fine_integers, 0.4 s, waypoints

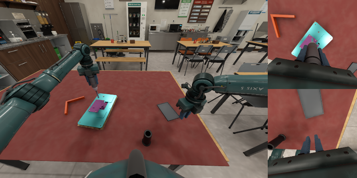R 399 -249 132, 1 -1 -100, 29 -96 1, 16. L 605 281 192, 0 -1 -100, 31 -95 1, 36. Base. Camera 116 2 525, 79 2 -61, 2 -100 0
39905,-24916,13172,30971,4648,147,1578,60511,28123,19156,30964,4892,-40,3600,0,0,0

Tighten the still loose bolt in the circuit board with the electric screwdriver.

39870,-24933,13140,30974,4650,152,1577,60751,29877,19850,30967,4913,-38,22,6,8,0
